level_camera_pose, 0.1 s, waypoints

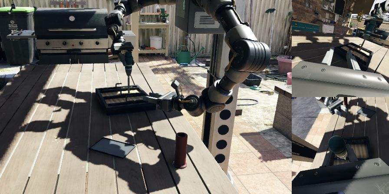R -84 330 1417, 39 64 -66, -86 1 -51, 36. L 19 412 1139, -85 2 53, 53 -1 85, 40. Base. Camera 543, 1 34 94, 100 -2 0
R479582604539564434414501449036 L505603535415502553553499585040 B500500500

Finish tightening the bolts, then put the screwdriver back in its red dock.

R479582604539564434413501450026 L505603535415502553553500585041 B500500499
